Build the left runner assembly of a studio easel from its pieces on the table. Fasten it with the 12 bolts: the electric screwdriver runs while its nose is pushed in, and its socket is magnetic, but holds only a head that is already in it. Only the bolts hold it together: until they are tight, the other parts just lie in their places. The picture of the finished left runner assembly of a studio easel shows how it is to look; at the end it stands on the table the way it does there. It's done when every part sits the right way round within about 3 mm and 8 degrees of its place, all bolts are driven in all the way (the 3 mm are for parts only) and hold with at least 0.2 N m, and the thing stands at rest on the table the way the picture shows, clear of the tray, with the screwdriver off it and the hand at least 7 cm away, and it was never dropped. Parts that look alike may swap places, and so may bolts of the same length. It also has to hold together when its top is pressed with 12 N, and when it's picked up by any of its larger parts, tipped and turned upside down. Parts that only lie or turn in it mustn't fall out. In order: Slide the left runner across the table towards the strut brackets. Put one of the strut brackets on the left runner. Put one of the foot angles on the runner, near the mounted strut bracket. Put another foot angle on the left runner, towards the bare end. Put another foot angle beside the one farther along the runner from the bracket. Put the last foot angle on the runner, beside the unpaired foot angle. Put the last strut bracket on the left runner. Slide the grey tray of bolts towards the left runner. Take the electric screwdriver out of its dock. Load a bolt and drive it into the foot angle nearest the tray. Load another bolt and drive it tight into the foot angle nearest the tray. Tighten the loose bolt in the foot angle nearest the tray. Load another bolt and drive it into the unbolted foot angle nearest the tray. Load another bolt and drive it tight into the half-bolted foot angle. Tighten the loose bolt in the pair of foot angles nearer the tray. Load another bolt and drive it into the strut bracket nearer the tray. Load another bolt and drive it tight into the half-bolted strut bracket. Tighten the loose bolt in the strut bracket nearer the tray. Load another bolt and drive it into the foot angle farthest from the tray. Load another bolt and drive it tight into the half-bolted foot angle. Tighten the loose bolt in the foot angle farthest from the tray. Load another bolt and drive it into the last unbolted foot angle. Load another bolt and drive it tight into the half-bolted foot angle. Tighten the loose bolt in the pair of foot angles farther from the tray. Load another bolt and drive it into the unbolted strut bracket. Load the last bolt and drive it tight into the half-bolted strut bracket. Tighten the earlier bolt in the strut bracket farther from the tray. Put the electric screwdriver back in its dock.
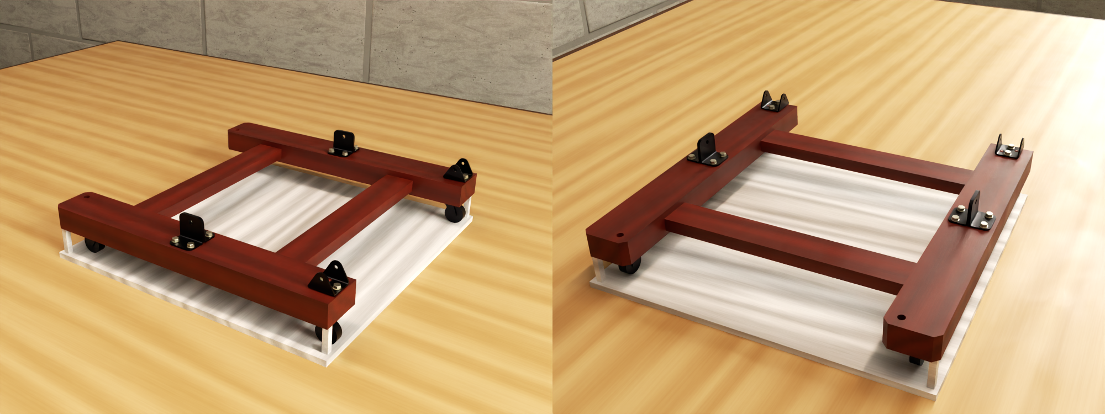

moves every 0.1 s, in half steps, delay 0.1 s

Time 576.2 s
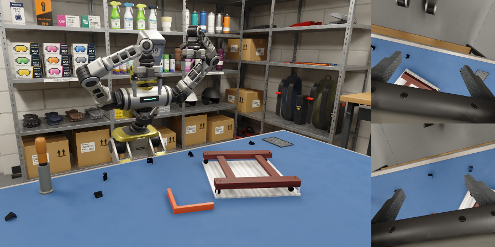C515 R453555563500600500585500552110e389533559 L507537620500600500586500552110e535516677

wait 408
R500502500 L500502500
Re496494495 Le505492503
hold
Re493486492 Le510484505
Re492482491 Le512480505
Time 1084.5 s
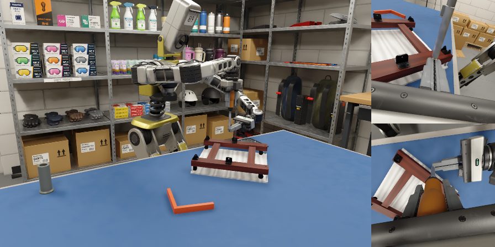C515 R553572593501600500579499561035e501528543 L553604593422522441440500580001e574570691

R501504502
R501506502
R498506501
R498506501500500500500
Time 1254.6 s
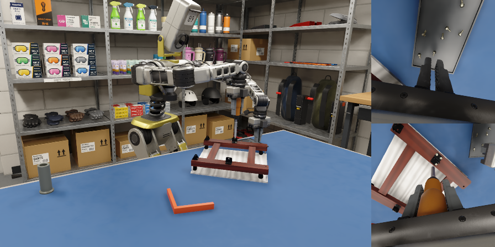C515 R557577571501600500579499561035e494531535 L593621600500600500589500546009e583549669

hold
hold
hold
hold
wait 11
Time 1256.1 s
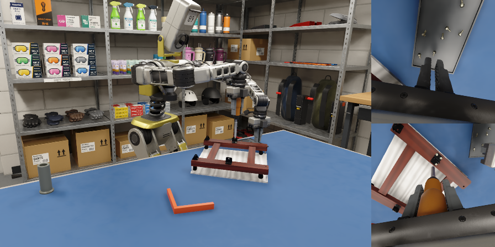C515 R557577571501600500579499561035e494531535 L593621600500600500589500546009e583549669

hold
R497498503 L500502500
R492500509 L500506500500504500500
R491506514 L500514500500506500500
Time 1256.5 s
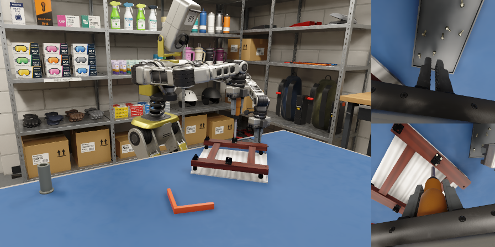C515 R556577571501600500579499561035e494531535 L593621600500600500589500545009e583549669

R491514514 L498520501502508499500
R492520509 L497524500502508499500
R497520503 L499522498500506500500
R500518500 L500518497
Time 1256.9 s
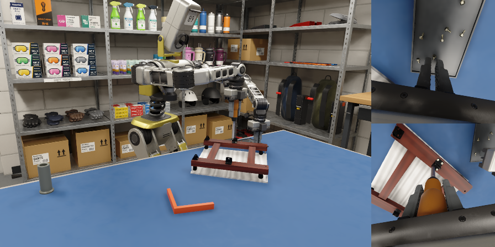C515 R555581574501600500579499561035e494532534 L592626600500600500592500540009e583551668

R500514500 L500510500
R498510501 L500504500
R498506501 L500502500
R500504500 L500502500500500500497
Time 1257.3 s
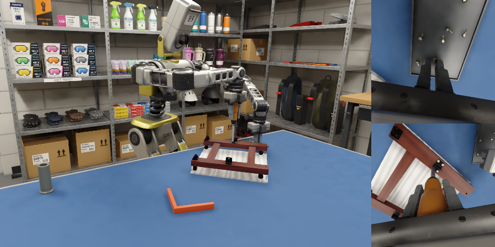C515 R555584574501600500579500561035e494534534 L592628599500600500592500540009e582552668

R500506500
R500504500 L500502500500500500497
R500504500
hold
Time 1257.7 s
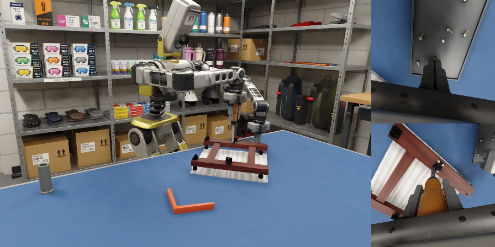C515 R555585574501600500579499561035e494535534 L592628599500600500592500540001e582552668

R501506502
hold
R500508500501500502500
hold
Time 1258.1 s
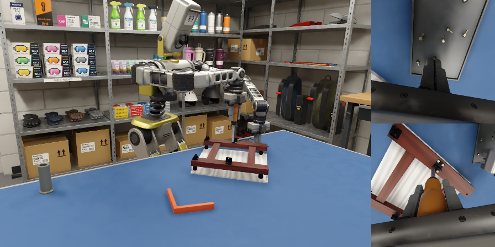C515 R555585574501600500579500561035e494535534 L592628599500600500592500540001e582552668

hold
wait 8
R498508501
hold
R498510501
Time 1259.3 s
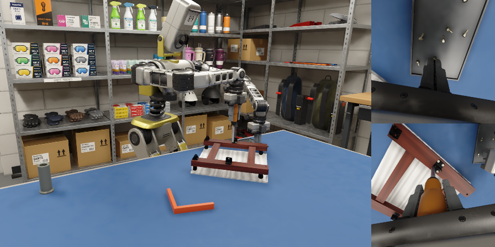C515 R555586574500600500579500561035e494535534 L592628599500600500592500540001e582552668

R498510501
R498510501
R498512501
hold
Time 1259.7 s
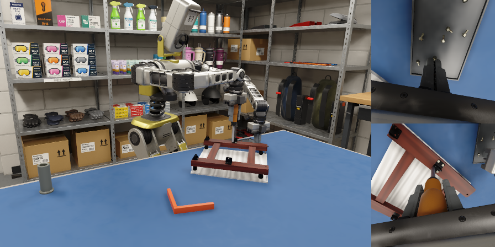C515 R555586574500600500579500561035e494535534 L592628599500600500592500540001e582552668

hold
R498510501
hold
hold
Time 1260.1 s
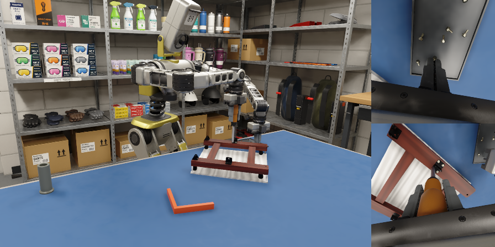C515 R555586574500600500579500561035e494535534 L592628599500600500592500540001e582552668

R500510500
hold
R498510501
R498512501
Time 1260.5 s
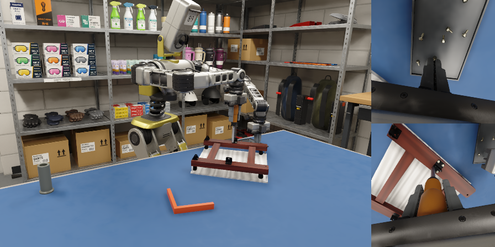C515 R555586573500600500579500561035e494535534 L592628599500600500592500540001e582552668

hold
hold
hold
hold
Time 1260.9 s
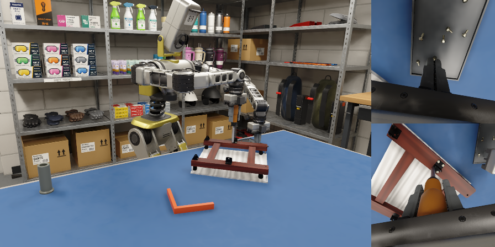C515 R555586574500600500579500561035e494535534 L592628599500600500592500540001e582552668

hold
hold
hold
hold
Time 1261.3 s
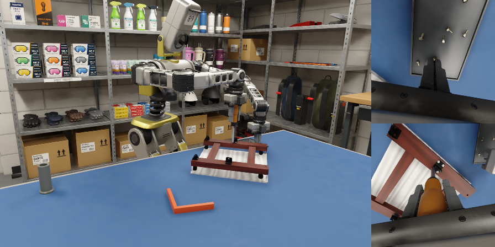C515 R555587573500600500579500561035e494535534 L592628599500600500592500540001e582552668

hold
hold
hold
hold
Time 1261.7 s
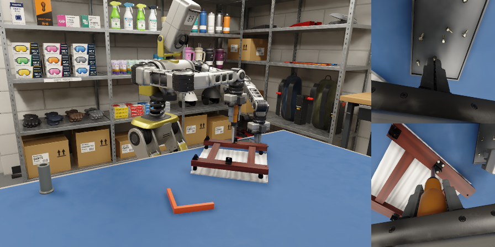C515 R555587573500600500579500561035e494536534 L592628599500600500592500540001e582552668

R500510503
hold
R498510501
hold
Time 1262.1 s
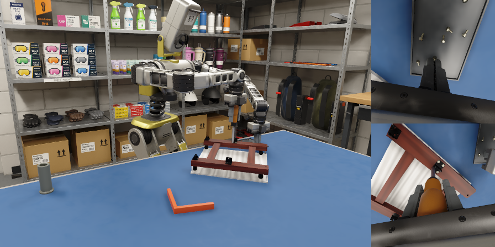C515 R555587574500600500579500561035e494536534 L592628599500600500592500540001e582552668

hold
hold
hold
hold
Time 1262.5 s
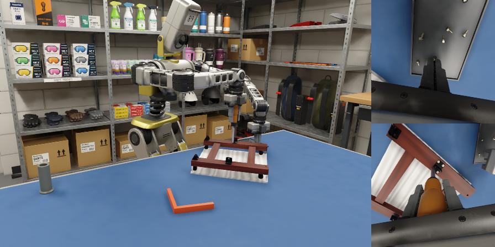C515 R555587574500600500579500561035e494536534 L592628599500600500592500540001e582552668

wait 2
R500506500
R500502500
R498496501
R498490501
R501484502
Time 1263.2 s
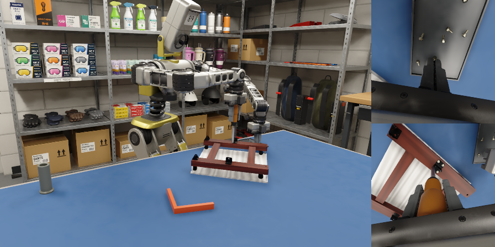C515 R555586574500600500579500561035e494535534 L592628599500600500592500540001e582552668

R506478500
R511484498
R517494496
R517500496
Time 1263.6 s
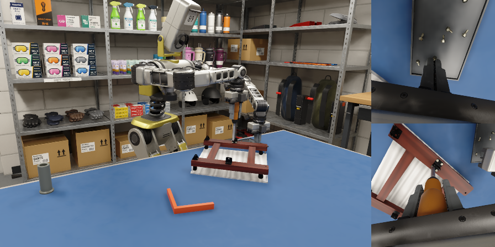C515 R556583573500600501579500561035e495534535 L592628599500600500592500540001e582552668

R513502497
R509506498
R504508499
R500508500
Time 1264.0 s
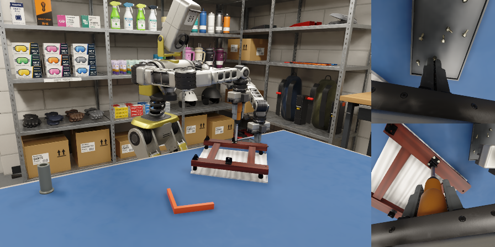C515 R559584573500600501579500561035e496534537 L592628599500600500592500540001e582552668

R500506500
R502504499
R502504499
R500506500
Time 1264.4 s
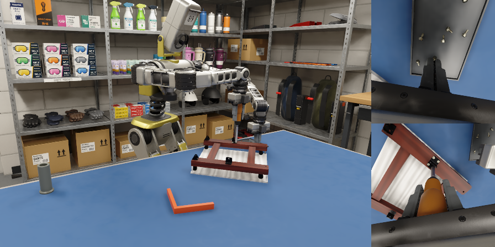C515 R559585573500600501579500561035e497534537 L592628599500600500592500540001e582552668

R500508500
R500510500
hold
R499510498
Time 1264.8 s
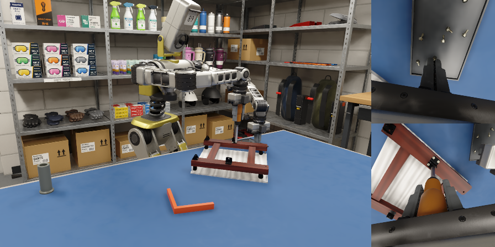C515 R559585573500600500579500561035e497535537 L592628599500600500592500540001e582552668

R499510498
hold
R500510500
hold
